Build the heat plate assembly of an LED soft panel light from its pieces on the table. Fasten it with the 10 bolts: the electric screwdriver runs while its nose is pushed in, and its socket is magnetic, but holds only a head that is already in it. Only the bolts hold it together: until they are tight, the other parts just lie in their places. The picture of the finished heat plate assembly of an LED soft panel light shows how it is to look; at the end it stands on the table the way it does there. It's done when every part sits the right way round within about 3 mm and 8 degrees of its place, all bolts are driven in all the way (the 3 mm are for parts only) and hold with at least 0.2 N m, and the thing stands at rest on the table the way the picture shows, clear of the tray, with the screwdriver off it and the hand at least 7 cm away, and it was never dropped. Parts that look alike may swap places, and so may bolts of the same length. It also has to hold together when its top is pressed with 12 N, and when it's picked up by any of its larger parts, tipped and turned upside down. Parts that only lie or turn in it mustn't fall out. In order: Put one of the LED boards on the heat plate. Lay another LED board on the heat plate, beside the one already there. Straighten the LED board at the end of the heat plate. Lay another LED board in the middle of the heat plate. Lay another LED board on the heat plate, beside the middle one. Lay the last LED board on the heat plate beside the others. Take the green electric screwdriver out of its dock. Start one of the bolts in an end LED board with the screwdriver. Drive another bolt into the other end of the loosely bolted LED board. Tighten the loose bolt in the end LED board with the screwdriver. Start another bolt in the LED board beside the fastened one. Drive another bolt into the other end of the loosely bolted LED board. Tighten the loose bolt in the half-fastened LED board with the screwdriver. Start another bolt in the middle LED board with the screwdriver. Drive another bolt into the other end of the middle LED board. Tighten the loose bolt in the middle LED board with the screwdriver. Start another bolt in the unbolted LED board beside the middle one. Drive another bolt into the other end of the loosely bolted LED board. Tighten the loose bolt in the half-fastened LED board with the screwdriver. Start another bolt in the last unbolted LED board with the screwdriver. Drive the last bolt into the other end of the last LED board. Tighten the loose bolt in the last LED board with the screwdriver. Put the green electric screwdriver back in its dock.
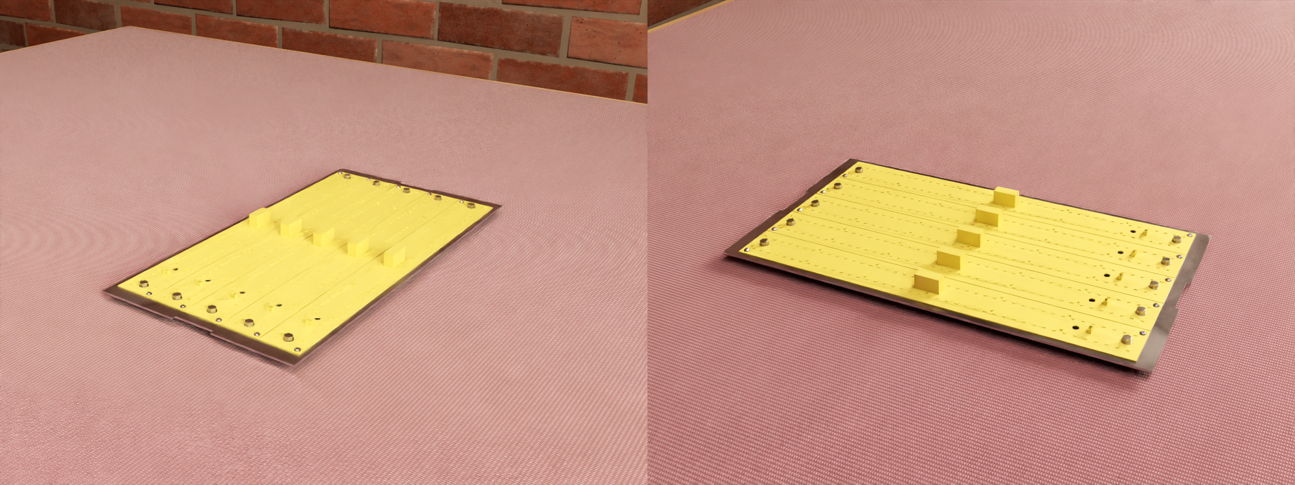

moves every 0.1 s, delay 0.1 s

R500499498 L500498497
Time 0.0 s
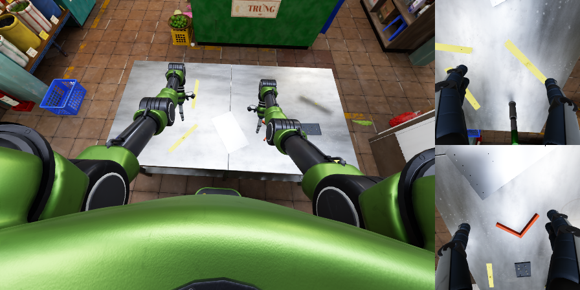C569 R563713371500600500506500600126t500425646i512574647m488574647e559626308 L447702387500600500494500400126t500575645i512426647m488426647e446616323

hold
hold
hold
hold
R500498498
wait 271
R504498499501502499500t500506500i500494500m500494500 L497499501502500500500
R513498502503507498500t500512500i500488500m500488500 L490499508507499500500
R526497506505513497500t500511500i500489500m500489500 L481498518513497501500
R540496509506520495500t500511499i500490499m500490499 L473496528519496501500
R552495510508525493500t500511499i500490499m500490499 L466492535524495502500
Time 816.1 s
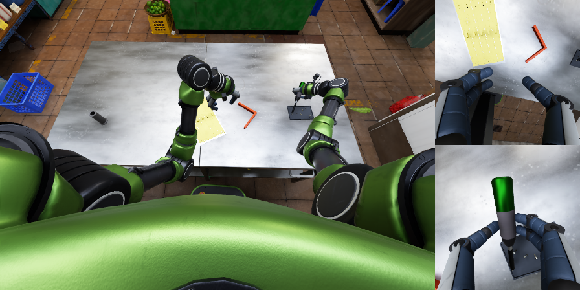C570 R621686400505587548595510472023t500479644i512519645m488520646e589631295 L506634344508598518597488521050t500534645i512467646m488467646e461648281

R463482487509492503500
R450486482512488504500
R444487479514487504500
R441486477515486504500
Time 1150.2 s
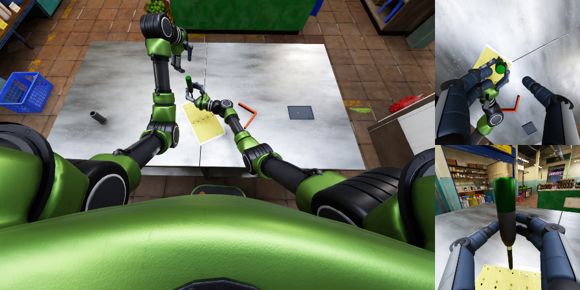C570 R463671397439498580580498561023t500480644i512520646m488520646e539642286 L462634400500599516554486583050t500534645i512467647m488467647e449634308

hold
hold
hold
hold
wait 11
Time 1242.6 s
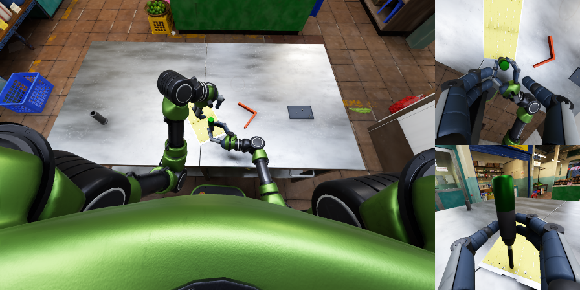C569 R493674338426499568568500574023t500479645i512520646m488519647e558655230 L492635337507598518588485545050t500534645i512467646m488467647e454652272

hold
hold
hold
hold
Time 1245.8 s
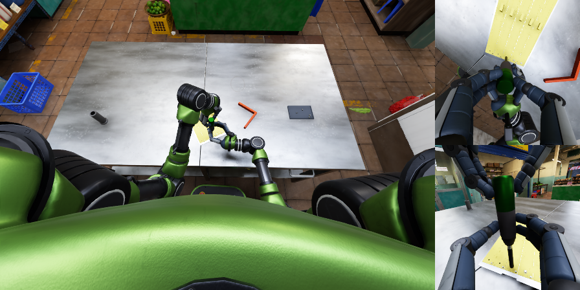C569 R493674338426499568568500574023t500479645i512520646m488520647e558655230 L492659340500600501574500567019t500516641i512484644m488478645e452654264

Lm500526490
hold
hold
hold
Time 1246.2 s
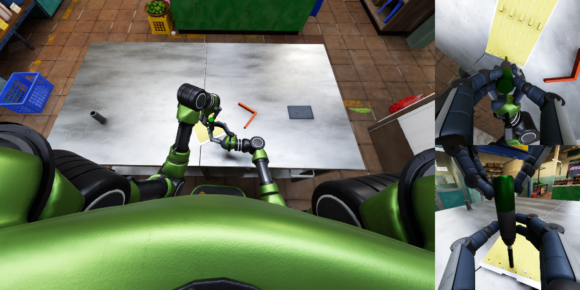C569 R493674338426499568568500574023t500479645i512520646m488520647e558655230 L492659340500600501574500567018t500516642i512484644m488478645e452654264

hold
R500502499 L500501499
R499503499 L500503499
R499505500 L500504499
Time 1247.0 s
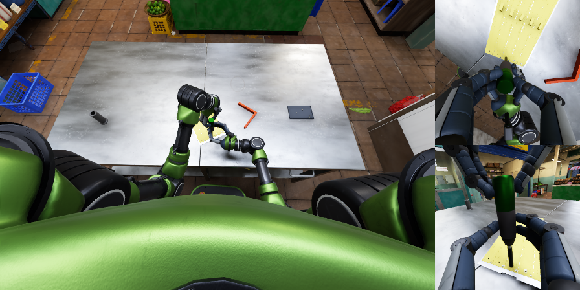C569 R493676338426499568568500574023t500480645i512520646m488519647e557655231 L492660340500600501574500567018t500516642i512484644m488478645e452654263

R500502500
hold
L500501499
hold
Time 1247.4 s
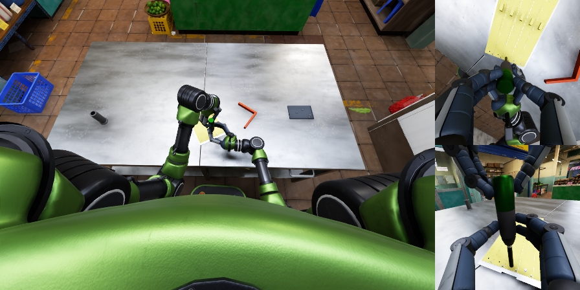C569 R493676338426499568568500574023t500479645i512519646m488519647e557655231 L492661340500600501574500567018t500517642i512484644m488479645e452654263

hold
L499502499
hold
R500502500
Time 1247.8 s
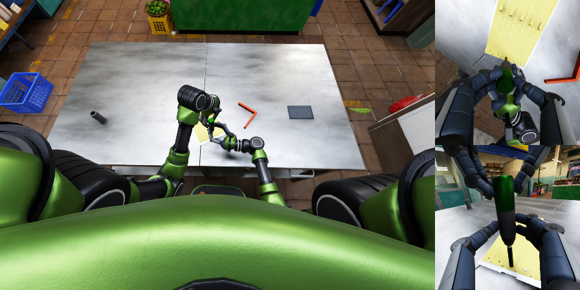C569 R493676338426499568568500574023t500479645i512519646m488519647e557655231 L492661340500600501574500567018t500517642i512484644m488479645e452654263

R500502500 L500502499
hold
R500502500
hold
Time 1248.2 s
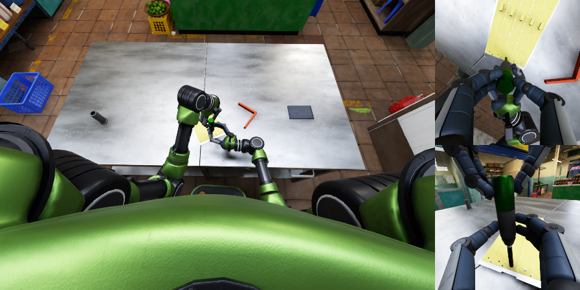C569 R493676338426499568568500574023t500479645i512519646m488519647e557655231 L492661340500600501574500567018t500517642i512484644m488479645e452654263

hold
hold
hold
R500500500 Lm500526489
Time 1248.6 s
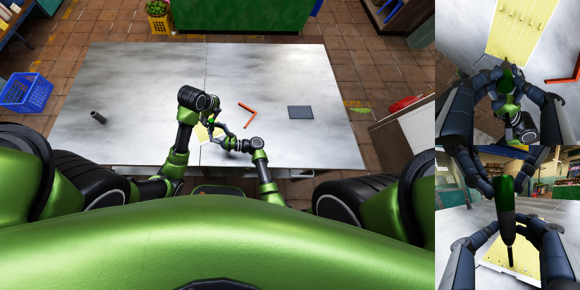C569 R493676338426499567567500574023t500479645i512520646m488519647e557655231 L492661340500600501574500567018t500517642i512485644m488479645e452654263

R500499500 L500499499
R500498500 L500498499
R500498500 L499498498
hold
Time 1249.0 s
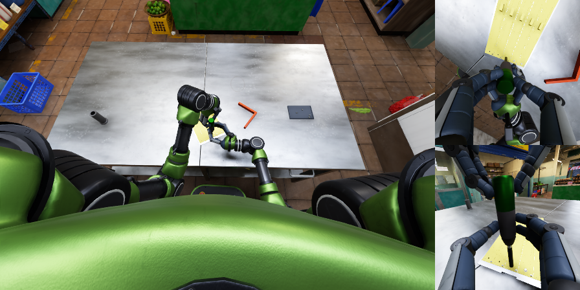C569 R493676338426499568568500574023t500479645i512520646m488519647e557655231 L492661340500600501574500567018t500517642i512485644m488479645e452654263

hold
Li500515494
L500500499
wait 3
Rt500515495i500488496m500487496
Rt500504499i500496499m500496499
Rt500499500i500501500m500501500
Rt500498500i500502500m500502500
Rt500497500i500503500m500504500
Rt500497500i500504500m500505500 L500500499
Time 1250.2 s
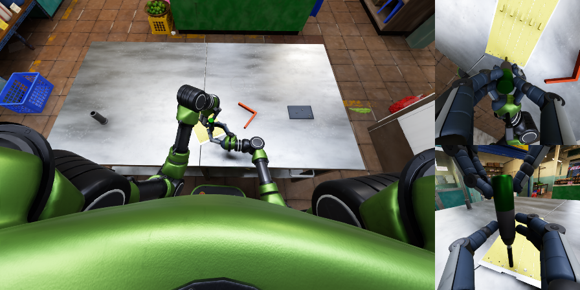C569 R493676338426500568568500574028t500476645i512521646m488521647e557655231 L492660340500600501574500567018t500517642i512485644m488479645e452654263

R500499500t500492500i500507501m500509500
Rt500494500i500507501m500507500 Lm500527489
Ri500505500
hold
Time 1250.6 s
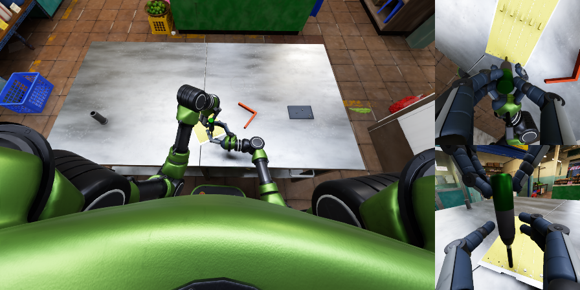C569 R493676338426500568568500574042t500469645i512528647m488529647e557655231 L492660340500600501574500567018t500517642i512485644m488479645e452654263

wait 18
Lm500527488
hold
hold
hold
hold
hold
hold
hold
R500499499t500502500i500499500m500497499 Lt500478490
R500498498t500508498i500494499m500493498
R500497498t500516496i500488498m500487497
Rt500499500i500500501m500501500
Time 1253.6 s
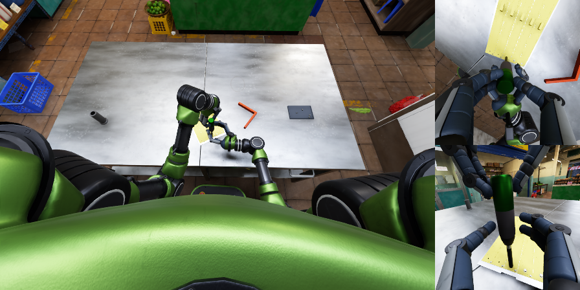C569 R494676338426500568568500574035t500474644i512526646m488526646e557655230 L492660340500600501574500567018t500517642i512485644m488479645e452654263

R500499499501500501500t500494502i500504501
Rt500492502m500506502
Rt500503501i500495500m500497501
R500499499500500500500t500505500i500495500
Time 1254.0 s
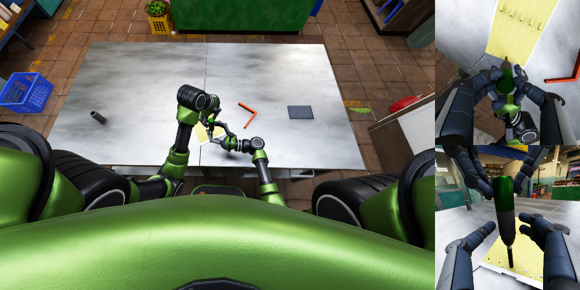C569 R494675338426499568568500574040t500471646i512527647m488528647e557655230 L492660340500600501574500567018t500517642i512485644m488479645e452654263

Rt500505500i500495500m500495500
Rt500505500i500495500m500495500
Rt500505500i500495500m500495500
Rt500501500i500495500m500495500
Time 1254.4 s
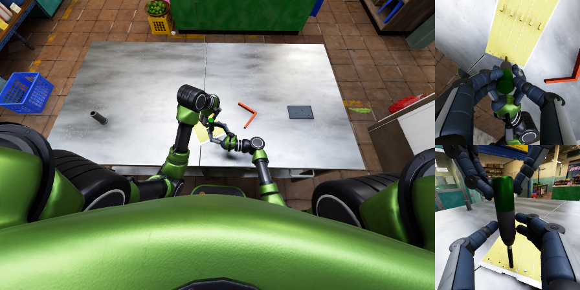C569 R494675338426499568568500574028t500476646i512521647m488522647e558655230 L492660340500600501574500567018t500517642i512485644m488479645e452654263

Rt500504498i500498499m500498499
Rt500513495i500491497m500492497
Rt500521491i500485494m500486494
Rt500523490i500483493m500483493
Rt500522491 Li500515495
Rm500484494
hold
hold
hold
hold
hold
Ri500483494
hold
hold
hold
hold
hold
hold
hold
hold
hold
hold
Li500515494
hold
hold
Rt500521492
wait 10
Rm500483494
hold
hold
Ri500483493
hold
hold
hold
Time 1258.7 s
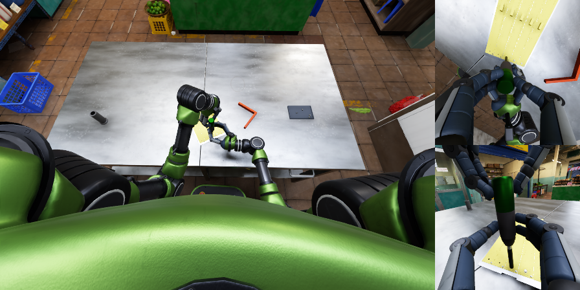C569 R494675338426499568568500574023t500479645i512519646m488519646e558655230 L492660340500600501574500567019t500517642i512485644m488478645e452654263

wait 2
Lt500483493i500511495m500521491
Lt500494498i500504499m500508498
Lt500501500i500499500m500499500
Lt500502500i500498500m500498500
Lt500503500i500497500m500497500
Lt500503500i500496500m500496500
Lt500512502i500486502m500490501
Li500486502m500493501
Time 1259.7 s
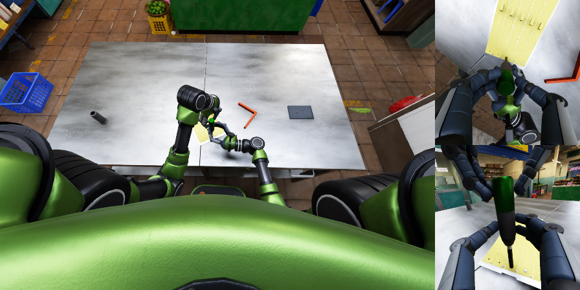C569 R494675338426499568568500574023t500479645i512519646m488519646e558655230 L492660340500600501574500567026t500521642i512482644m488475646e452654263

Lt500509502
Lt500505501m500498500
L500497499t500503501
L499488499i500498500
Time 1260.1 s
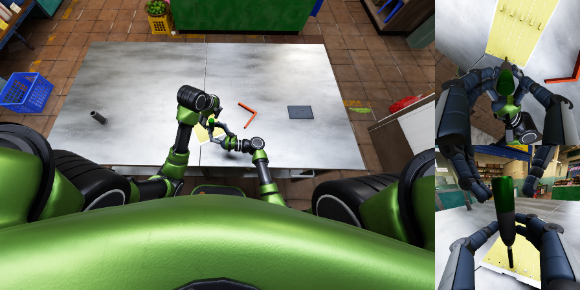C569 R494675338426499568568500574023t500479645i512519646m488519646e558655230 L492660340500600501574500567048t500533645i512468646m488468646e452654263

R500500501499500501500 L499476500
R505500505494500505500 L499462501503500498500
R511500511489500510500 L501452503506500497500
R514501514485500514500 L504445506510500495500
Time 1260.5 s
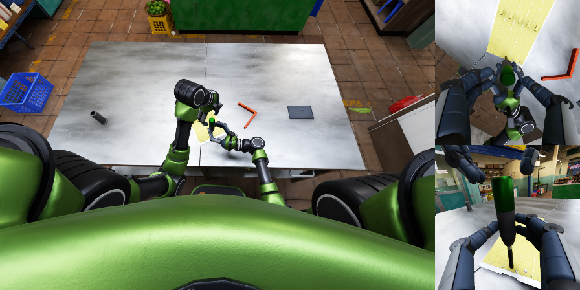C569 R494675339426499568568505573023t500479645i512519646m488519646e557655231 L492652340501600503574497567050t500534645i512467646m488467646e453653266

R515502516484500515500 L507442508513500494500
R515504516483500516500 L507441510515500493500
R515506515484500515500 L506442511516500494500
R511504511488501511500 L504447510515500494500
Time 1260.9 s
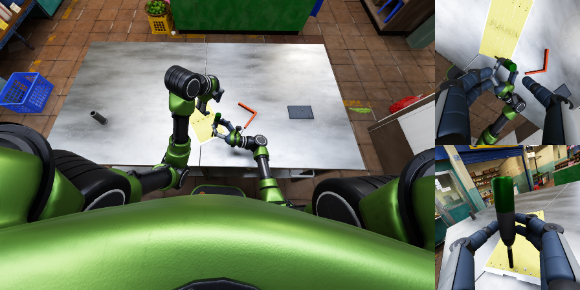C569 R500676344426499568564531570023t500479645i512519646m488519646e556655236 L494632344508598518573482566050t500534645i512467646m488467646e457651275

R506502507 L504454508513500495500
R504497504 L503463507510500496500
R504494503500500500500 L502471505508500497500
R503494502 L501482503505500498500
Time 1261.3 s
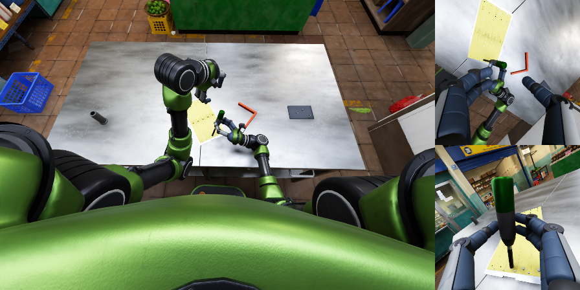C569 R502677347427499568562541567023t500479645i512519646m488519646e556655239 L495617347513594532572469562050t500534645i512467646m488467646e460648282

hold
L500497500
hold
hold
hold
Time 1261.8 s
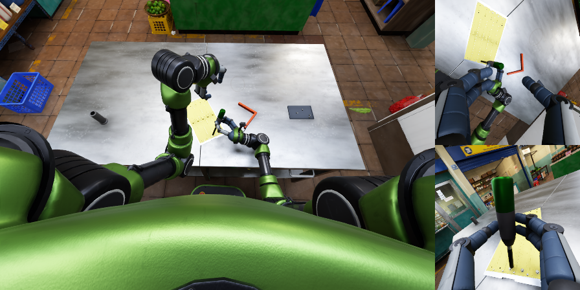C569 R503676347427499568562541567023t500479645i512519646m488519646e556655240 L496614348515593535571466561050t500534645i512467646m488467646e461647285

hold
hold
hold
hold
hold
hold
hold
hold
hold
hold
hold
hold
Rt500520492
hold
hold
Rm500483493
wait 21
Rt500520493
hold
hold
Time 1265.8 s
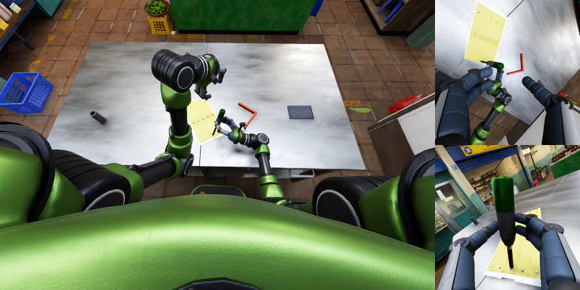C569 R503676347427499568562541567023t500479645i512519646m488519646e556655240 L496614348515593535571466561050t500534645i512467646m488467646e461647285

Rt500521492
Rm500484494
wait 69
R502496499
R507489500500502499500
R516483502500505498500
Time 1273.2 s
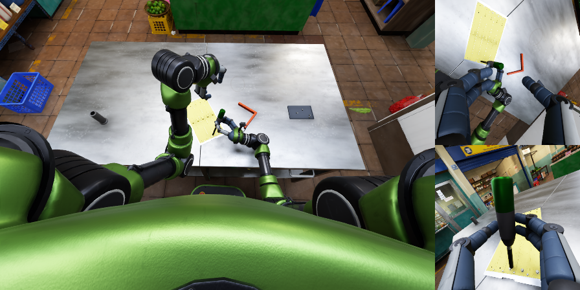C569 R503676347427499568562541567023t500478645i512519646m488519646e556655240 L496614348515593535571466561050t500534645i512467646m488467646e461647285

R530482505501509497500
R543483509501513496500
R554486511501516495500
R558487512501518495500
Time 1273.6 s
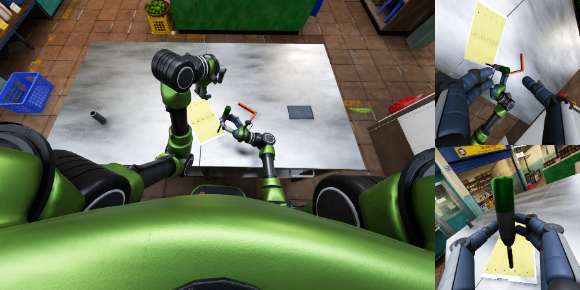C569 R509671349431501573567539563023t500478645i512519646m488519646e555655235 L496614348515593535571466561050t500534645i512467646m488467646e461647285

R560488513501519494500
R560490513501519494500
R561491512501519494500
R561492512501519494500i500484494
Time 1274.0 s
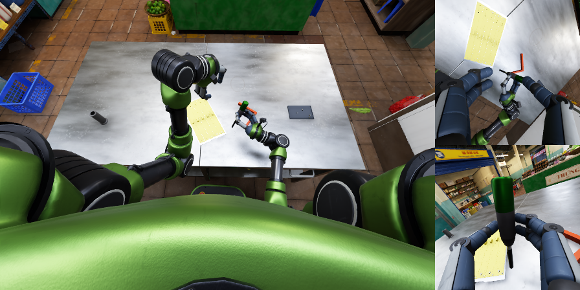C569 R532667354450505587583533546023t500478645i512519646m488519646e553655232 L496614348515593535571466561050t500534645i512467646m488467646e461647285

R560492513500519494500
R558493514500519494500
R558494515501519494500
R558496515501519494500
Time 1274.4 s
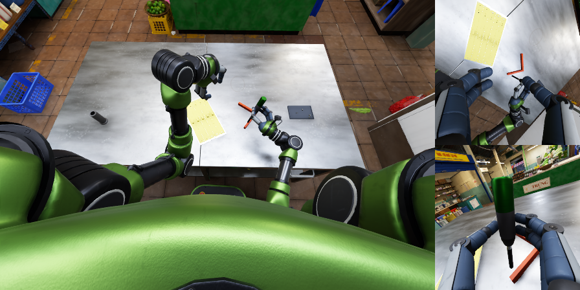C569 R553665359470507595593527527023t500478645i512519646m488519646e551655232 L496614348515593535571466561050t500534645i512467646m488467646e461647285

R558497516501519494500
R558498516501519494500
R558500516501519494500
R558501516500519493500
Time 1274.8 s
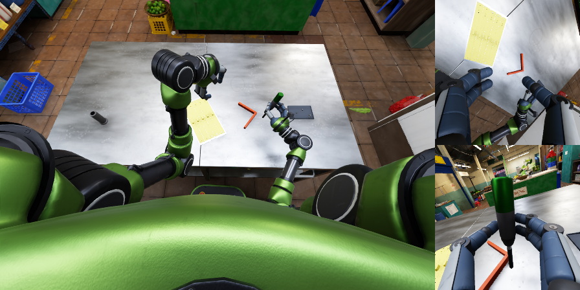C569 R574664365492507599598520506023t500478645i512519646m488519646e552655236 L496614348515593535571466561050t500534645i512467646m488467646e461647285

R557503515500519494500
R556503515500519494500
R556503514501519494500
R556503515501519493500
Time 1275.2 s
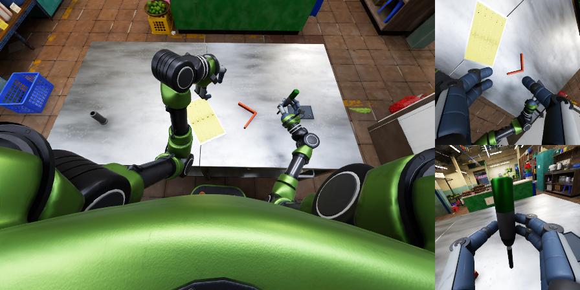C569 R594665371514507599598513485023t500478645i512519646m488519646e555655241 L496614348515593535571466561050t500534645i512467646m488467646e461647285

R557504516500519493500
R556505517500519494500
R553505517500518495500
R547506516500516495500
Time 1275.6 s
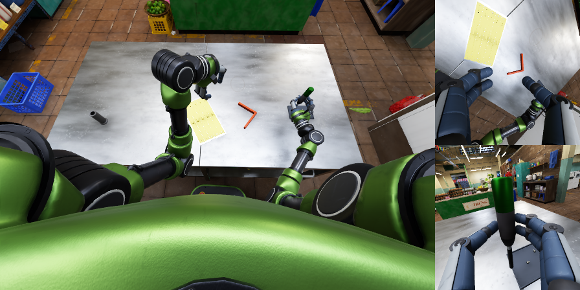C569 R614667376536504593593506464023t500478645i512519646m488519646e560655248 L496614348515593535571466561050t500534645i512467646m488467646e461647285

R540506515500514495500
R531507513500511496500
R518510509
R508512504
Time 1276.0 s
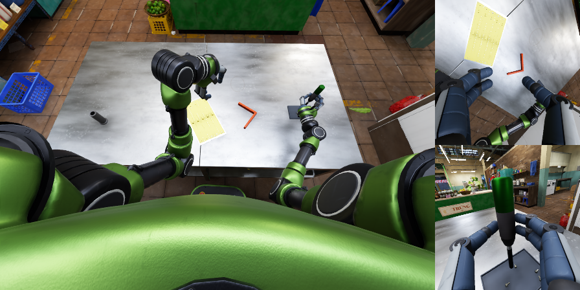C569 R629669382551501586586501449023t500478645i512519646m488519646e566654256 L496614348514593535571466561050t500534645i512467646m488467646e461647285

R501509501500501500500
hold
hold
hold
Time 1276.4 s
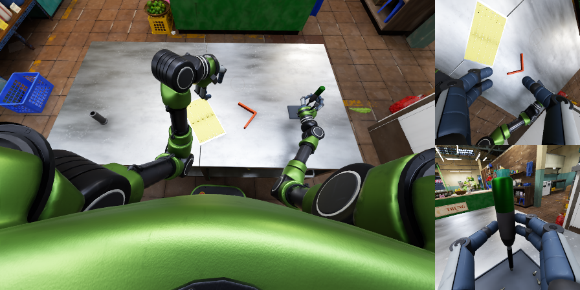C570 R632673383554501584584500446023t500478645i512519646m488519646e567653258 L496614348514593535571466561050t500534645i512467646m488467646e461647285

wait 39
Rt500522491
hold
R499499499
R499500499
R499501499
R499501500501500500500
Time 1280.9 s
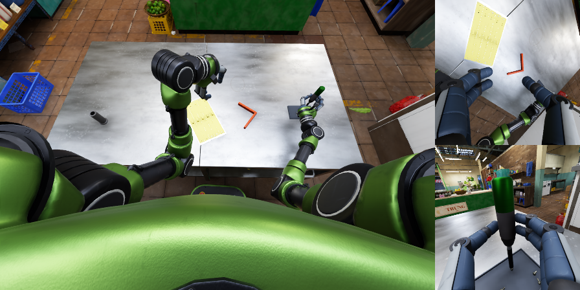C569 R632673383554501584584500446023t500478645i512519646m488519646e567653258 L496614348514593535571466561050t500534645i512467646m488467646e461647285

R499502500
R499502499
hold
R499500499
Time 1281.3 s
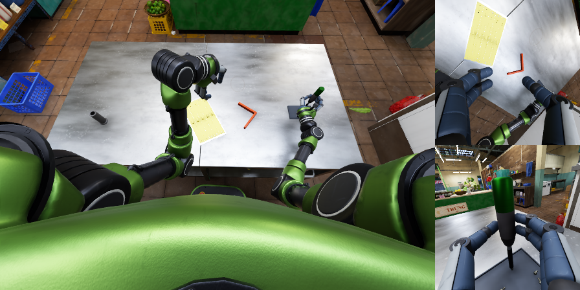C569 R632674383554500584584501446023t500478645i512519646m488519646e568653258 L496614348514593535571466561050t500534645i512467646m488467646e461647285

R500500499
R500500499
hold
R500500499
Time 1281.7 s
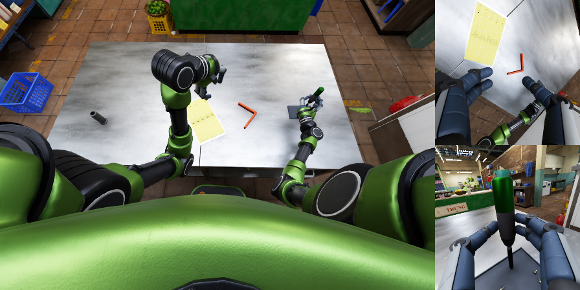C569 R632675383554500584584501446023t500478645i512519646m488519646e568653259 L496614348514593535571466561050t500534645i512467646m488467646e461647285

hold
hold
R499499499
R499500499
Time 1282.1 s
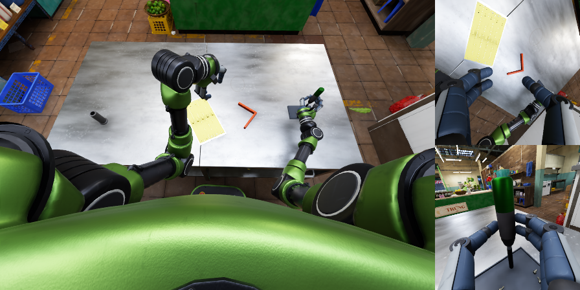C569 R632675383554500584584501446023t500478645i512519646m488519646e568653259 L496614348514593535571466561050t500534645i512467646m488467646e461647285

hold
R499498499
hold
hold
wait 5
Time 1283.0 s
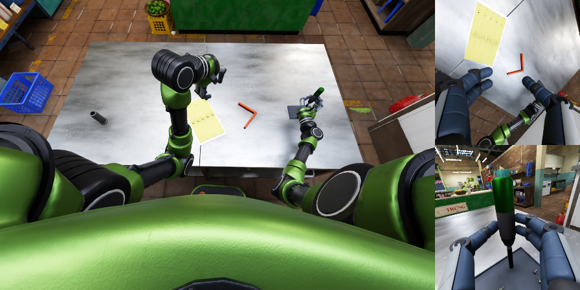C569 R632675383554500584584501446023t500478645i512519646m488519646e568653259 L496614348514593535571466561050t500534645i512467646m488467646e461647285

hold
R496499498
R491500497
R486500496
R484500495
R484499494500499500500
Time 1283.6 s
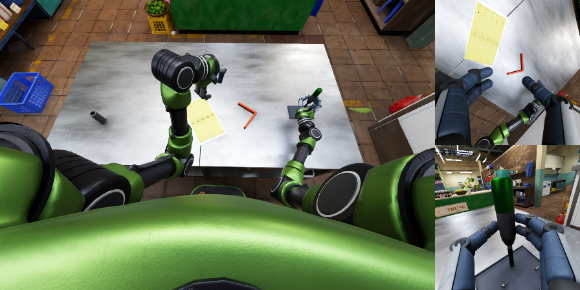C569 R629675382554500584584501446023t500479645i512519646m488519646e567654258 L496614348514593535571466561050t500534645i512467646m488467646e461647285

R484500493500497500500t500521492
R485499494500492500500
R488499496500486500500
R492499497500481500500
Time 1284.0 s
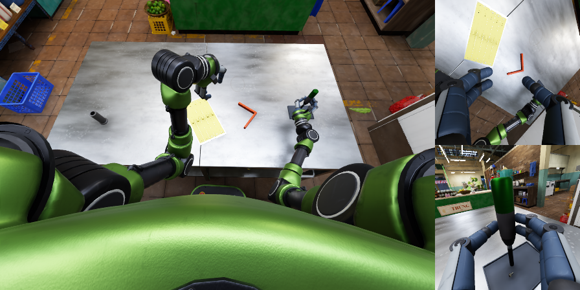C569 R624675381549500587587500451023t500479645i512519646m488519646e564654255 L496614348515593535571466561050t500534645i512467646m488467646e461647285

R496500498500478500500
R497500499500477500500
R497500500500477500500
R496499500500477500500
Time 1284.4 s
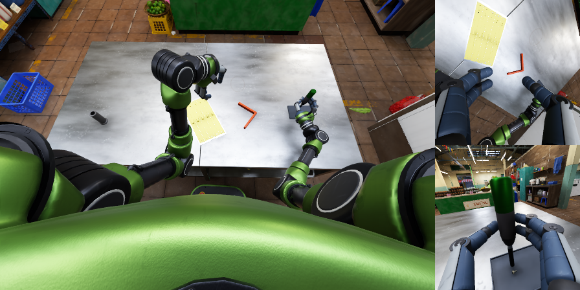C569 R622676381526500597597500474023t500479645i512519646m488519646e569653258 L496614348515593535571466561050t500534645i512467646m488467646e461647285

R496499501500477500500
R497499501500478500500
R497499502499478500500
R497499502499478500500
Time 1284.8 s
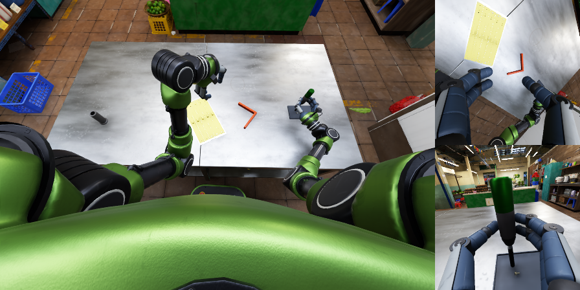C569 R620676381500499600600500500023t500479645i512519646m488519646e579649266 L496614348515593535571466561050t500534645i512467646m488467646e461647285

R495499503499477500500
R493499504500480501500
R489499505500484501500
R486498505500490500500
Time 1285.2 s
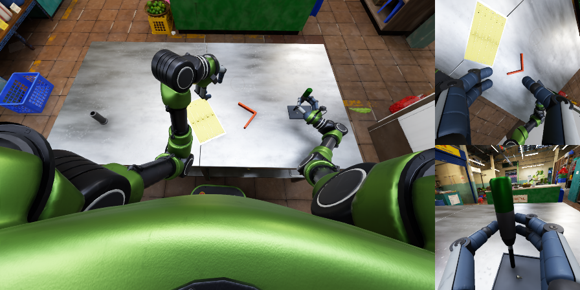C569 R618676382475500597597500525023t500479645i512519646m488519646e592641277 L496614348514593535571466561050t500534645i512467646m488467646e461647285

R486497504
R488497502
hold
hold
